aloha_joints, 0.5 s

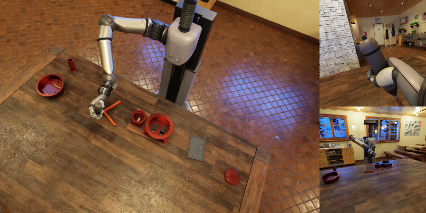R joints 117 47 43 99 3 30 0, 660 -141 270, 58 65 -49, 79 -60 13, 0, tips 14 40 101, 18 47 104, 4 46 104, -11 46 103. Torso joints 775. Base. Camera 977 258 1168, -50 -17 -85, -47 88 10
[2.047, 0.825, 0.750, 1.733, 0.054, 0.522, -0.005, 0.00, 0.014, 0.040, 0.101, 0.018, 0.047, 0.104, 0.004, 0.046, 0.104, -0.011, 0.046, 0.103, 0.775, 0.000, 0.000, 0.000]

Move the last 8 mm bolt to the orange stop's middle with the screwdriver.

[1.751, 1.026, 0.930, 2.044, -0.110, 1.187, 0.255, 0.00, 0.017, 0.048, 0.098, 0.017, 0.039, 0.101, 0.004, 0.046, 0.104, -0.011, 0.047, 0.103, 0.763, 0.000, 0.000, 0.000]
